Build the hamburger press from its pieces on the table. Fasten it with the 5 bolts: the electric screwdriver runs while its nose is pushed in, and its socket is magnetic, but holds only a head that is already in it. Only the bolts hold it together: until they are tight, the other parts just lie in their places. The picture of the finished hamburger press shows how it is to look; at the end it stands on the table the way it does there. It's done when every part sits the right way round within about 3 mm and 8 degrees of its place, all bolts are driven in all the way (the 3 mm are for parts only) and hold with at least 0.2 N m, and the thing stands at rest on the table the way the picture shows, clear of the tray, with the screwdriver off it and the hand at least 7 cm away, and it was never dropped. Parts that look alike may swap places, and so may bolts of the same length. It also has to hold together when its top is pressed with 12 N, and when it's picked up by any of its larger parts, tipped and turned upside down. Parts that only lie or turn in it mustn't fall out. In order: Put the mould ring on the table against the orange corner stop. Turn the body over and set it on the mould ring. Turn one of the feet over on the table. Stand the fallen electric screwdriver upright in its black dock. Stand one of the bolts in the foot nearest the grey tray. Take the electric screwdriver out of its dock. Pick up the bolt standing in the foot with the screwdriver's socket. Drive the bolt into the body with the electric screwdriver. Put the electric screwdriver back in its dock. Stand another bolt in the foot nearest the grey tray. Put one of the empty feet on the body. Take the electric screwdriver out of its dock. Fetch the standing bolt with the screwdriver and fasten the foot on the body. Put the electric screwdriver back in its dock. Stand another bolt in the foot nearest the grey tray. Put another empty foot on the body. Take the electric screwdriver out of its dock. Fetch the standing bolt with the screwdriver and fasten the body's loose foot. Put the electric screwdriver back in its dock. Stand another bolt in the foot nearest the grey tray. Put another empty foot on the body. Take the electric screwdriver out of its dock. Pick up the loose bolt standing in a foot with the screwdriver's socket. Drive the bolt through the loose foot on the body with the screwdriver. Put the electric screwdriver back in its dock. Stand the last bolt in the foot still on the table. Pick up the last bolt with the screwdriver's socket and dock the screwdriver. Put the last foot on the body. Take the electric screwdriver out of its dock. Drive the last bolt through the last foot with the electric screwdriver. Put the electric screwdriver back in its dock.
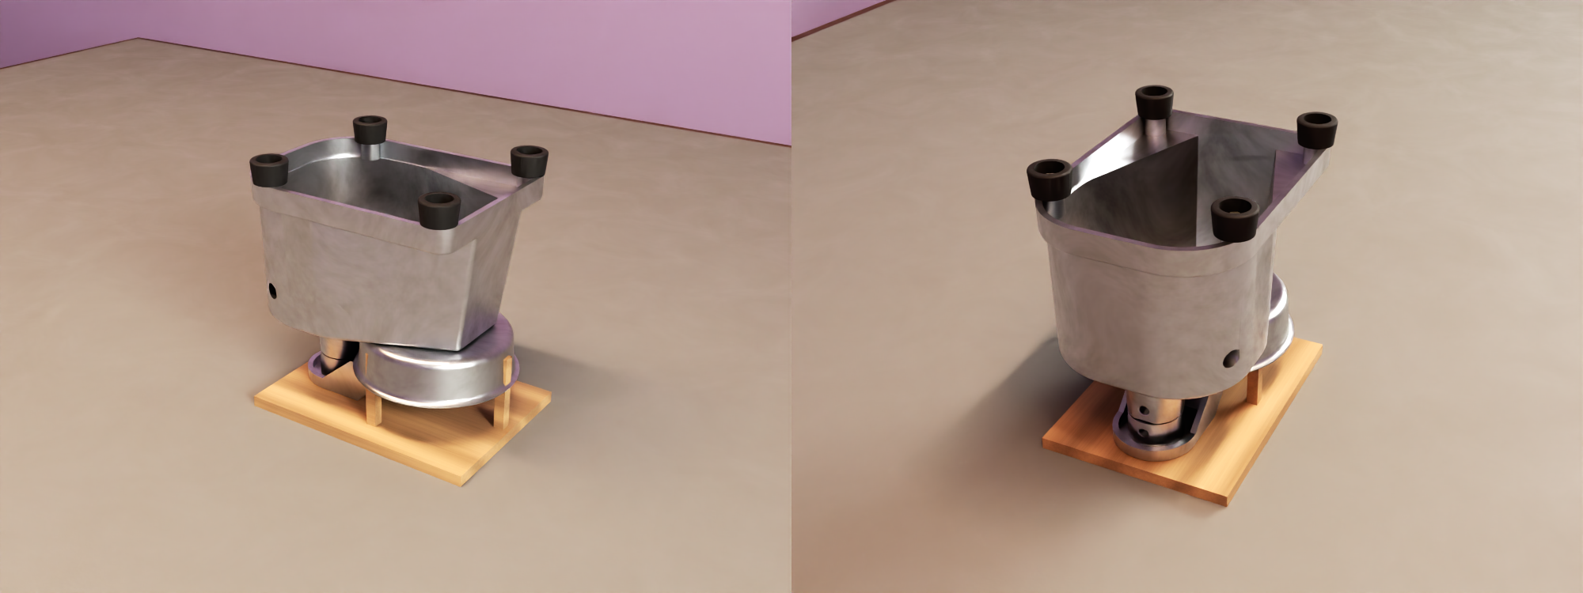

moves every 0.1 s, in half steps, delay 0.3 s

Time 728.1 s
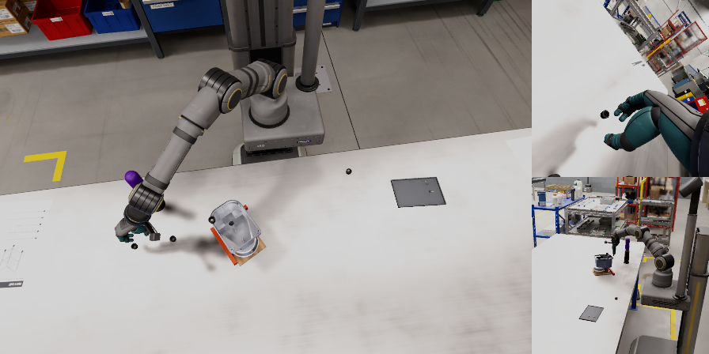C562 R398703309502600502403502477032t512517604i520562605m505561605e467634377

hold
hold
hold
hold
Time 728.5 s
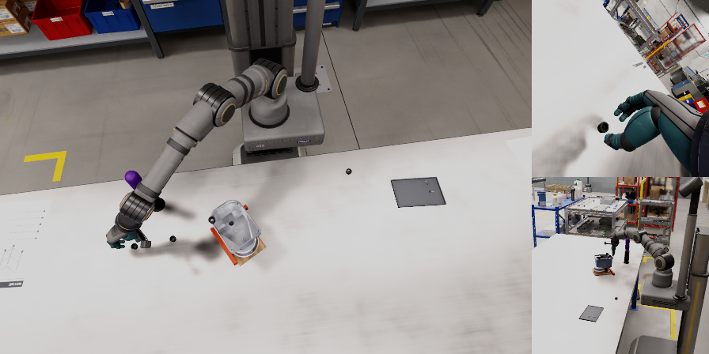C562 R392708306501600501403501477032t512517604i520562605m505561605e463642375

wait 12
R501500497
R501506497
R503512496
R504518495
R506522494
R505524493
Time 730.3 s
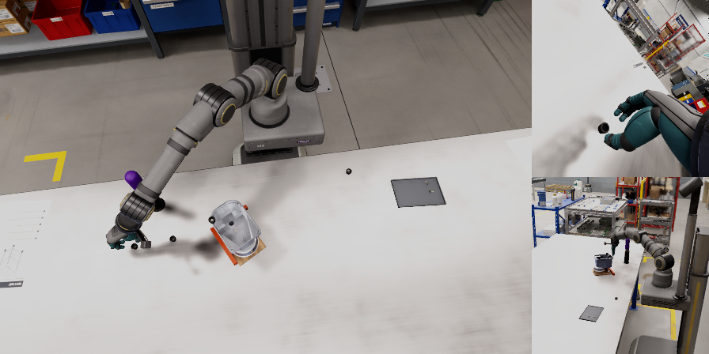C562 R392708306501600501403501477032t512517604i520562605m505561605e463642375

R503522494
R502518495
R503514496
hold
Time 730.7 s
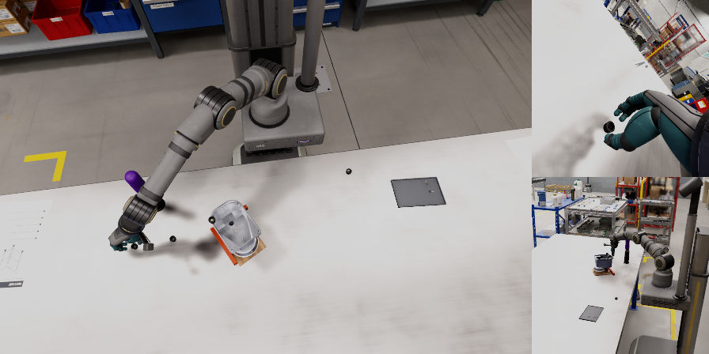C562 R393711305501600501403501477032t512517604i520562605m505561605e463643374

hold
hold
Rt500503500i500497500m500497500
Rt500505500i500495500m500495500
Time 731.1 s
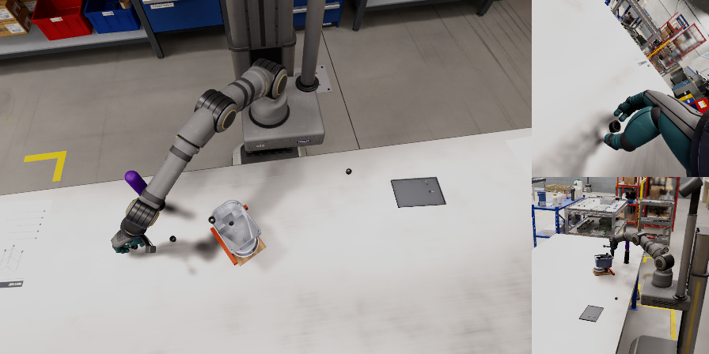C562 R393714305501600501403501477032t512517604i520562605m505561605e463645373

Rm500495500
Rt500504500i500495500m500495500
Rt500504500i500495500m500495500
Ri500495500m500495500
Rt500503500i500495500m500495500
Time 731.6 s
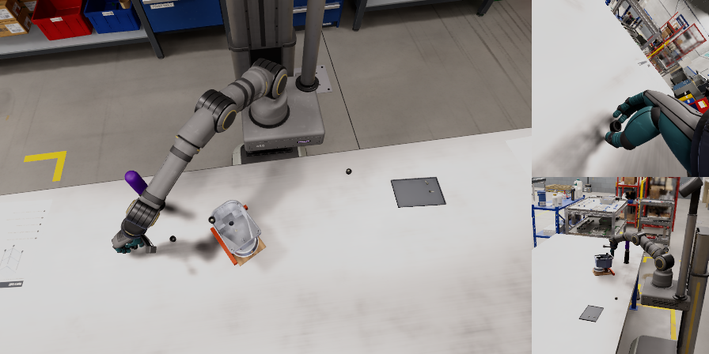C562 R393714305501600501403501477024t512521604i520558605m505557605e463645373

Rt500504500i500495500m500495500
Rt500499500i500495500m500500499
Ri500495500m500500499
Ri500494500
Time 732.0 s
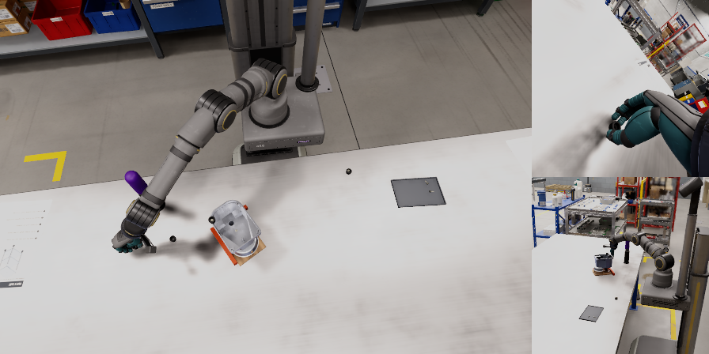C562 R393714305501600501403501477015t513524604i520552605m505552606e463645373

Ri500494500
Rt501505499i499499499m500499500
hold
Rt501506499i499500499m500498500
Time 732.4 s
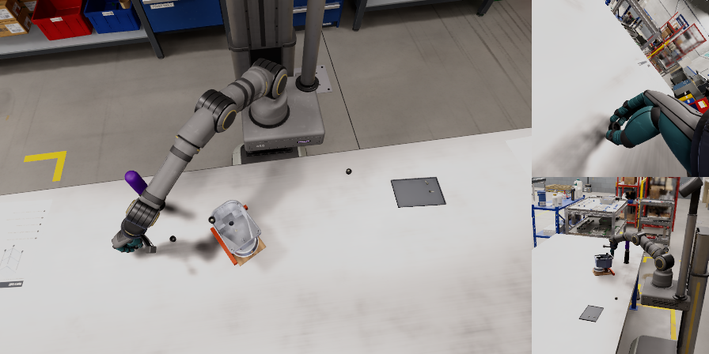C562 R393714305501600501403501477014t512523605i520547606m505552605e463645373

hold
Rt500503499
Rt500503500i500497499m500498499
hold
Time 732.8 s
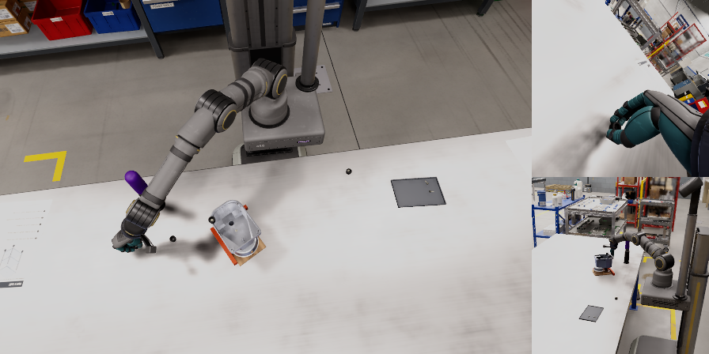C562 R393714305501600501403501477012t513525604i520547605m505552605e463645373

hold
Ri499499499
hold
hold
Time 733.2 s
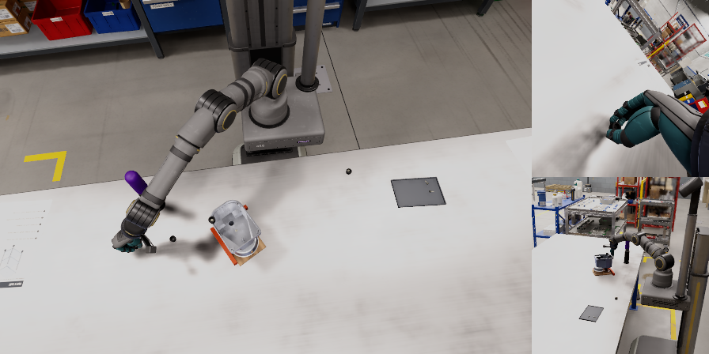C562 R393714305501600501403501477012t513524605i520546605m505551605e463645373

hold
hold
hold
R500498500
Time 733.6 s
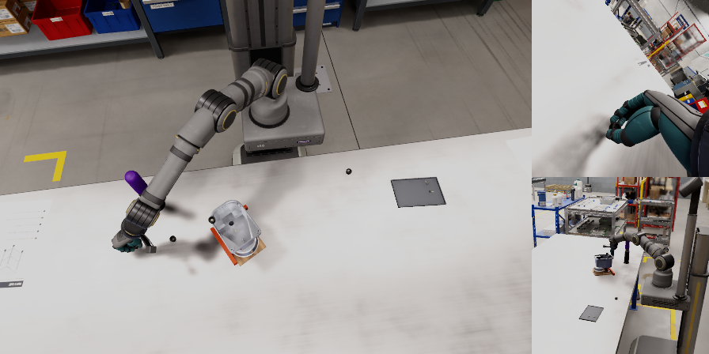C562 R393714305501600501403501477012t513524605i520546605m505551605e463645373

R500496500
R500492500t499503499
R500488500i500499500
R502486499
R500482500
R504476503
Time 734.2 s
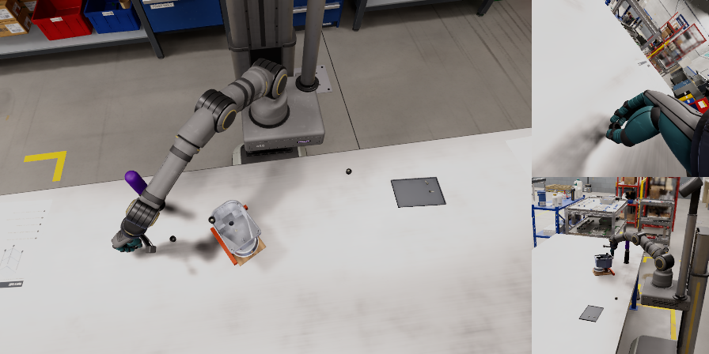C562 R393713305501600501403501477012t513524605i520546605m505551605e463645373

R511462508
R527448520500498500500
R550438539500496500500t501503499
R572434554500494500500
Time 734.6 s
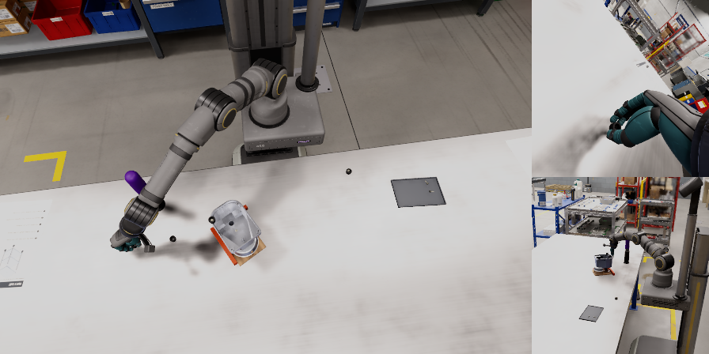C562 R393711305501600501403501477012t512524605i520546605m505552605e464644373

R591436562500494500500
R599442565500494500500
R605450564502494499500
R607454563502492499500t500503500e561424579
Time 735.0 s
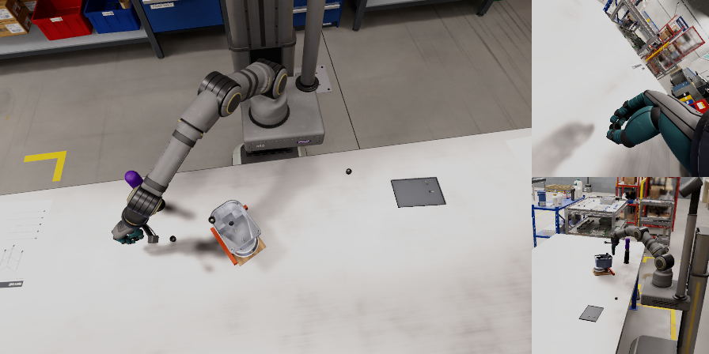C562 R399702309500600501403500475012t512525604i520546605m505552605e469632378

R612458560502492499500
R613458557502492499500
R615460554502492499500
R615462549502492499500
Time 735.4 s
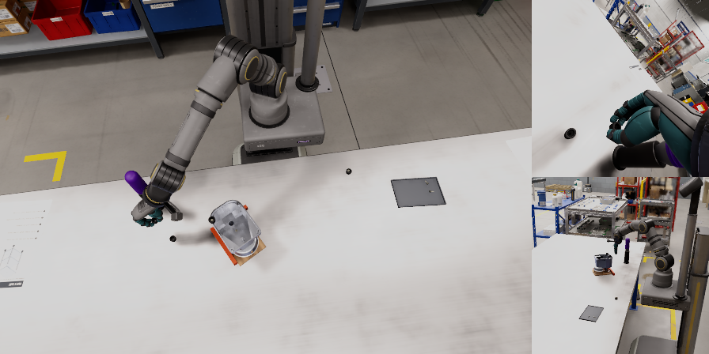C562 R415694319500600500404500471012t513524604i520546605m505552605e480616389

R617464544502492499500
R620464537502492499500
R623464534
R624464528502494499500
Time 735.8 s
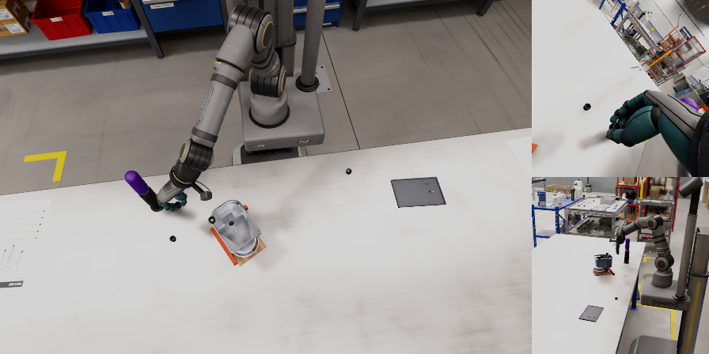C562 R433687328500600500406500467012t513525605i520546605m505552605e489608403

R628466517502494499500
R624468501502492499500
R611476483
R588484466t499503499
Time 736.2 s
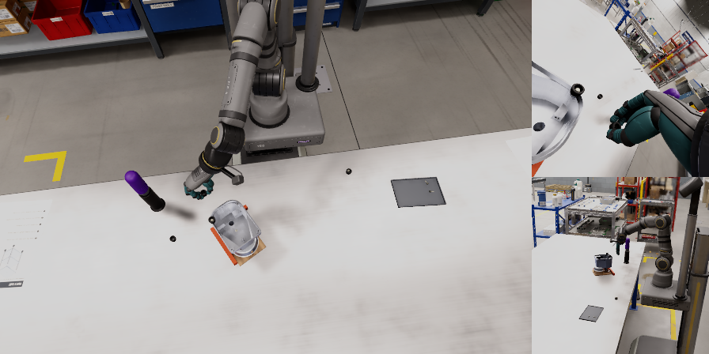C562 R452681333500600500407500464012t513525605i520546605m505552605e494604415

R559496454
R533504455
R514506467
Rt500503499
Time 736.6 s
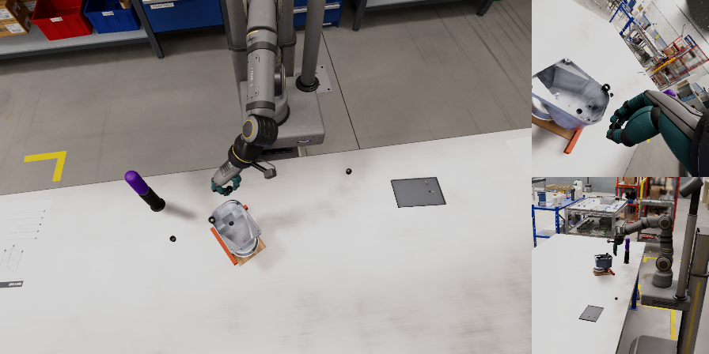C562 R470677332500600500408500460012t512525605i520546605m505552605e496604419

hold
hold
hold
hold
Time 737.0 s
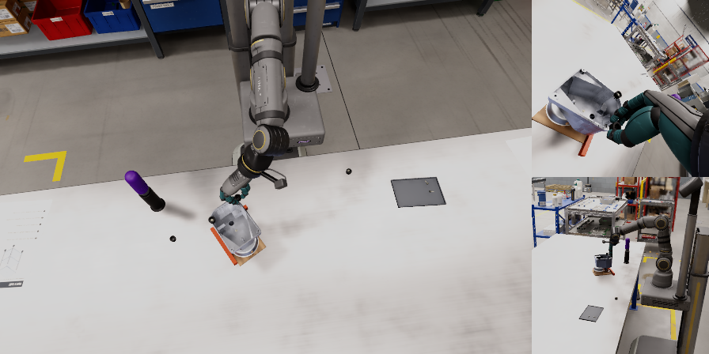C562 R474678327500600501408500460012t512525604i520546605m505552605e496605413

Rt501503500
hold
hold
hold
hold
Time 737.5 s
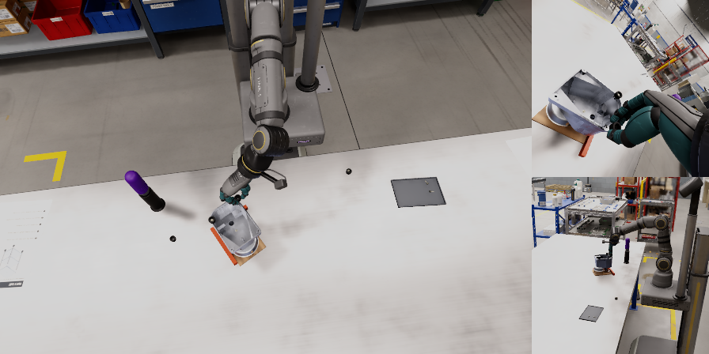C562 R474678326500600501408500460012t512525604i520546605m505552605e496605413

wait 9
Rt500504499
hold
hold
hold
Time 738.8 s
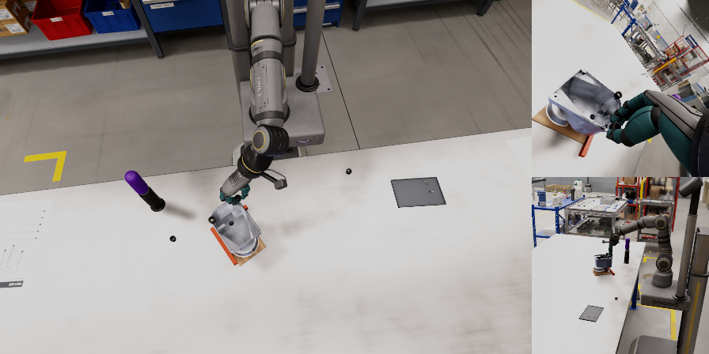C562 R474678326500600501408500460012t513525605i520546605m505552605e496605413

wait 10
R499500498
R498504496
R497508495
R497512490
R497514490
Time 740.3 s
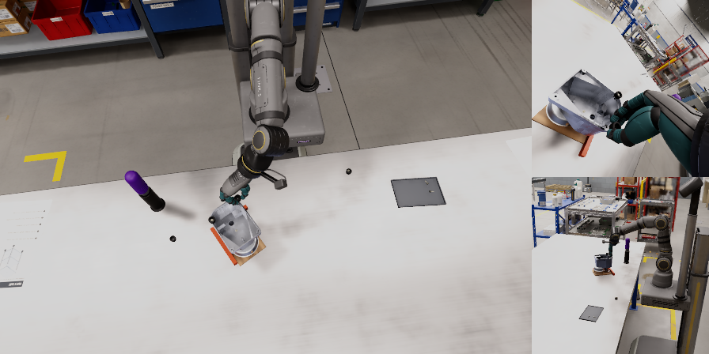C562 R474678326500600501408500460011t513525605i520546605m505552605e496605413

R498514492
R497514495
R498512496t499503499
R499510498
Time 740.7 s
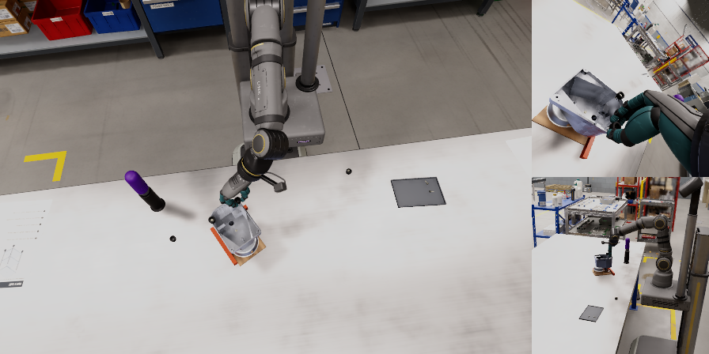C562 R474679325500600501408500460011t513525605i520546605m505552605e496605411

hold
Rt500503499
hold
hold
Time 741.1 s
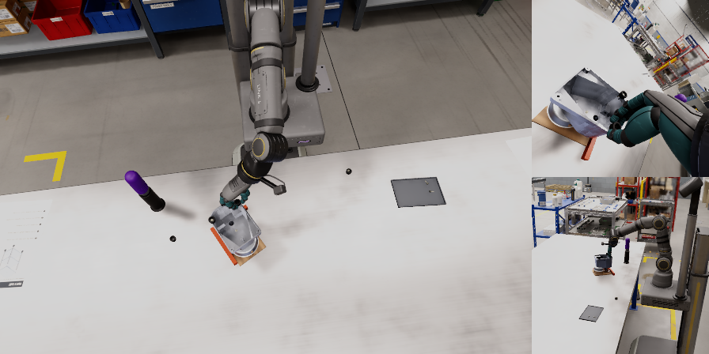C562 R474681325500600501408500460012t512525604i520546605m505552605e496605410

hold
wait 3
Rt500502500
Rt500501500i500499500m500499500
Rt500499500i500501500m500501500
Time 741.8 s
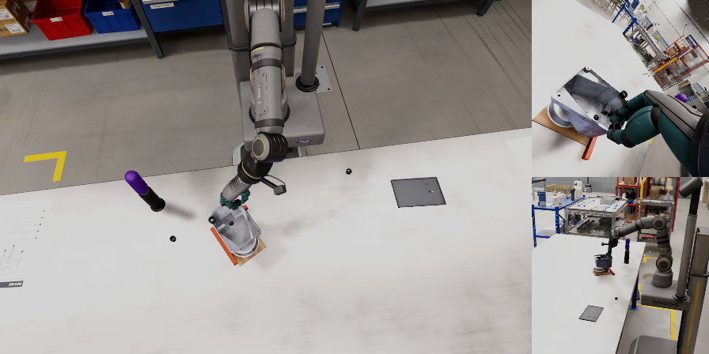C562 R474682325500600501408500460012t512525604i520546605m505552605e496605410

Rt500499500i500502500m500502500
Rt500498500i500503500m500503500
Rt500497500i500503500m500503500
Rt500493500i500510500m500507500
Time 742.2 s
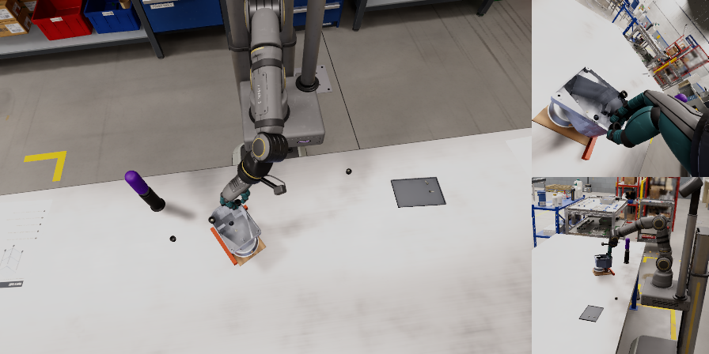C562 R474682325500600501408500460013t512524605i520547605m506552605e496605410

Rt501494500i500512500
Rt501497500
hold
hold
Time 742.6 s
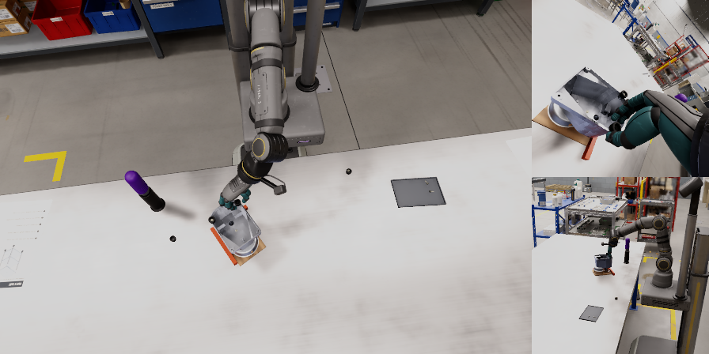C562 R474682325500600501408500460023t512519605i520553605m506558605e496605410

hold
R497496499
R497488499
R497478499
R498468501
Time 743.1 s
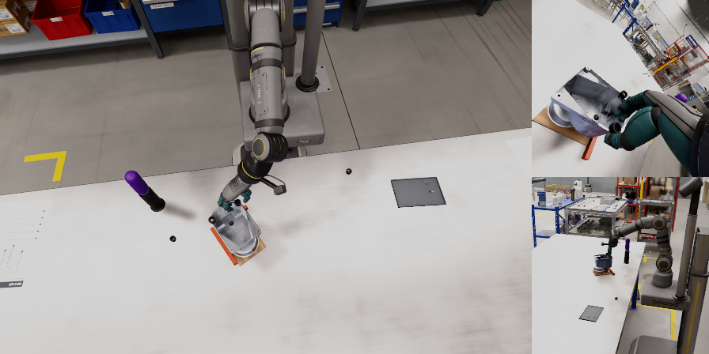C562 R474682325500600501408500460030t512518605i520561605m506560605e496605410

R497464504
R497466504
R497474504
R498484501
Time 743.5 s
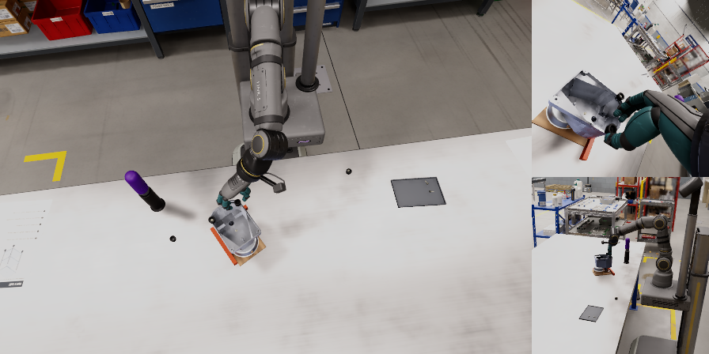C562 R474678325500600501408500460030t512518605i520561605m506560605e496605411

hold
hold
hold
hold
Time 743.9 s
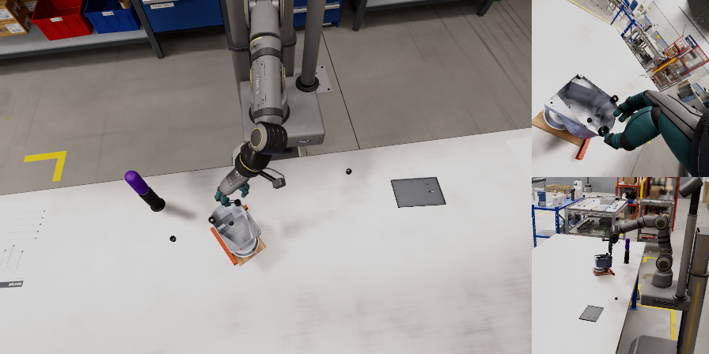C562 R473674326500600501408500460030t512518605i520561605m506560605e496605413

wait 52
Ri500501500
Rt500495501i500507502m500504501
Rt500485501i499517501m499513501
Rt500476500i498524499m499523501
Rt500477498i498519498m498524499
Ri499513497m499517498
hold
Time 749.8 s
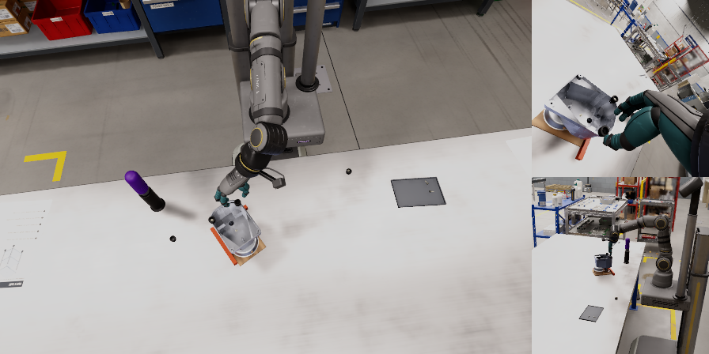C562 R474674326500600501408500460041t512513605i520568607m505565606e496605413

hold
hold
hold
hold
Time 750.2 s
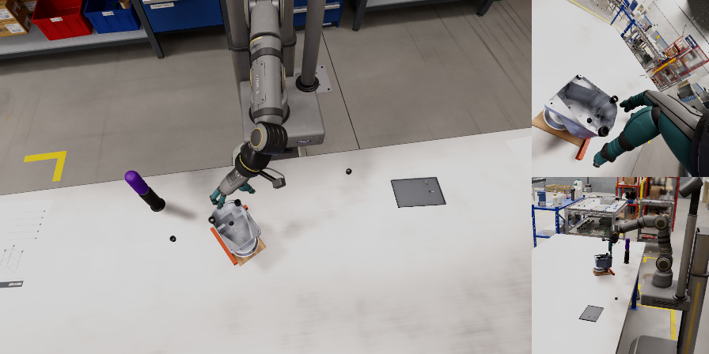C562 R474674326500600501408500460081t512491604i518587605m504588605e496605413

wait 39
R500496500
R498478501
R498452501t500502500i500499500m500497500
R498418496499498498500t500504501i500497500m500494500
R497392490496496497500t500506501
R495378478487490493500t500505501i500500499m500495500
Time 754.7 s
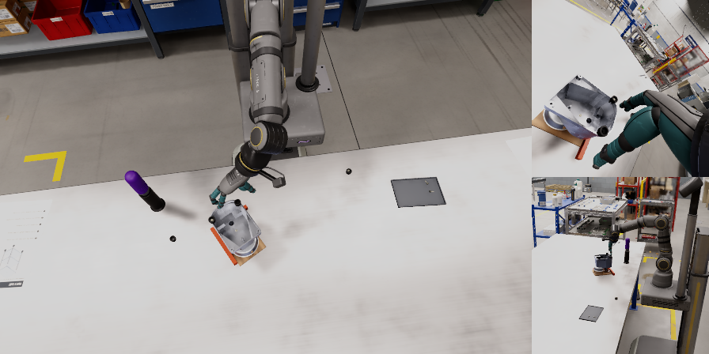C562 R474673326500600501408500460081t512490603i518586605m504589605e496605413

R491376466478486489500
R479392461471480484500i500503498
R464414463467476481500t500502500i500507498m500499500
R444436469464476479500t500511502i500501500m500496501
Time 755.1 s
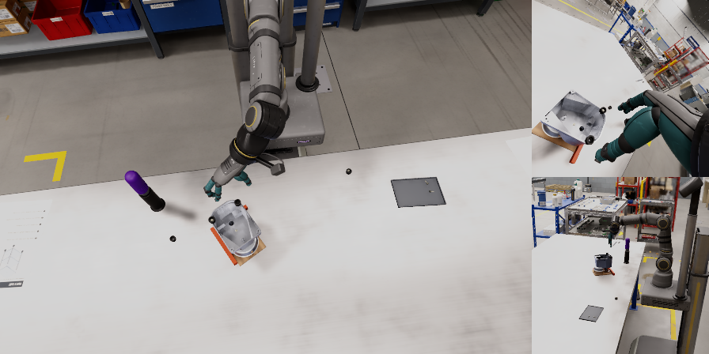C562 R473656324502600497409501458073t512496604i518579607m504583605e496604416

R430448476463474477500t501521501i500493501m500493500
R415456487464476476500t501525500i500488502m500491500
R407458496463474474500t501517499m500494500
R398460505465476473500t500483498i500507497m499506500
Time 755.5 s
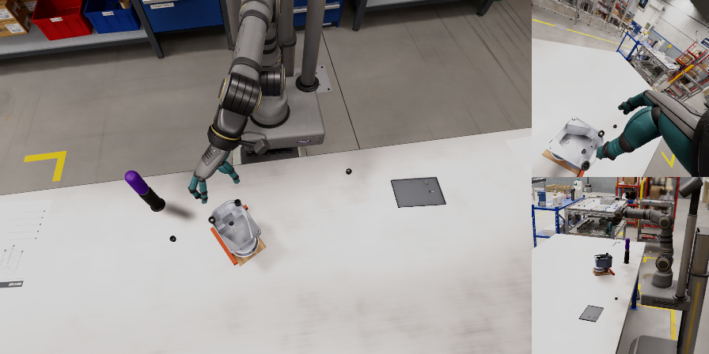C562 R468643318514597481415501447066t512502606i518581607m504580605e495604419

R392460511465476473500
R385460519467476472500i500510497
R383458527468476470500m500503500
R378456534468474470500
